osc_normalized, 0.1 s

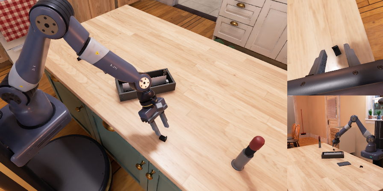R 275 -522 78, -10 -54 -84, -98 19 0, 42. Base. Camera -132 -682 748, 58 35 -74, 53 -85 0

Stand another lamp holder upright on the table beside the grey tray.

[0.000, -0.009, -0.025, 0.000, 0.011, 0.071, 0.45, 0.000, 0.000, 0.000]
